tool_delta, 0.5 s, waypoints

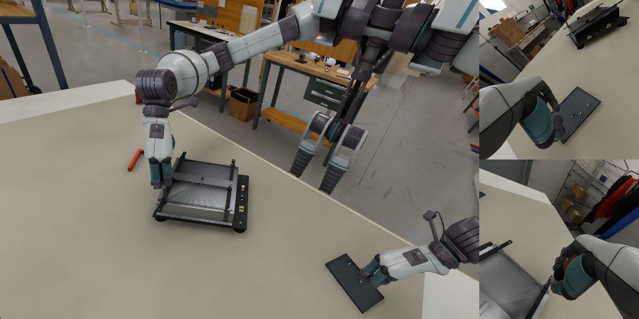R -149 463 483, 0 100 1, 12 1 -99, 22, tips 22 35 153, 34 77 154, 9 78 154. L 477 594 296, -1 100 0, 99 1 16, 2, tips 24 -42 133, 27 -75 135, 9 -54 92. Base. Camera 652, 9 60 79, 99 -15 0

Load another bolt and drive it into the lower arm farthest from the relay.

R500500483500500500485t502526492i497489496m500488495 L505494501503503537500t500500500i500500500m500499499 B500500500
